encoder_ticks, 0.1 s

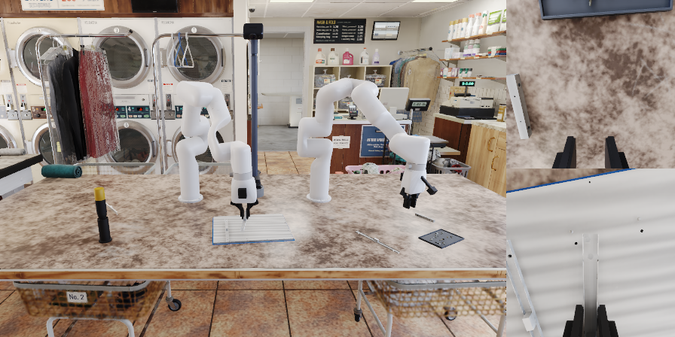R joints 60 12 -21 132 10 36 -145, 415 -41 75, 0 5 -100, 8 100 5, 11. L joints 2 12 -53 132 16 43 -36, 342 665 91, 0 -4 -100, 44 -90 3, 26. Camera 1715 -6 627, -96 0 -27, 0 100 0
2728,2179,1809,3552,2167,2453,400,11,2072,2186,1446,3553,2230,2539,1633,26

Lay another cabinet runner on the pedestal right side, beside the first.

2753,2195,1791,3546,2143,2463,326,0,1983,2283,1483,3489,2320,2533,1549,26
